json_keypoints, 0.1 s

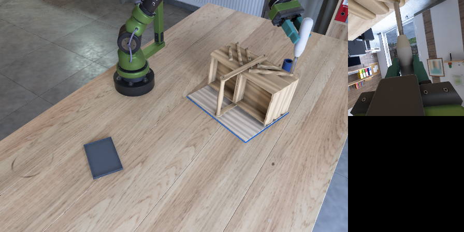R 552 196 1071, 78 -46 -43, 51 86 1, 33. Camera 708 -728 1533, -41 59 -69, 82 57 1
{"arm": {"points": [458.8, 251.3, 1122.3, 538.4, 173.3, 1070.4, 565.6, 219.1, 1070.7]}}

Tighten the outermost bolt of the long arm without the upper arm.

{"arm": {"points": [459.6, 250.9, 1119.0, 547.5, 186.8, 1067.2, 557.7, 204.0, 1067.3]}}
